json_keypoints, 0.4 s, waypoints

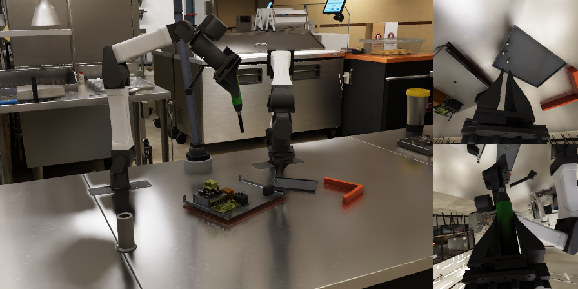R 237 38 1071, 29 70 -65, -92 39 0, 30. L 276 173 810, 2 -1 -100, 38 92 0, 10. Camera 1538 -589 1307, -89 38 -26, 40 92 -2
{"right": {"points": [202.3, -45.9, 1149.9, 260.5, 28.1, 1071.3, 214.1, 47.6, 1071.4]}, "left": {"points": [274.1, 174.1, 929.8, 281.9, 187.1, 809.9, 270.4, 159.4, 809.9]}}

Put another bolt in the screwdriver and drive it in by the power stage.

{"right": {"points": [200.0, -46.0, 1149.9, 252.6, 29.9, 1070.8, 215.3, 45.2, 1070.9]}, "left": {"points": [271.9, 176.5, 912.4, 280.4, 189.0, 792.5, 264.9, 163.4, 792.4]}}
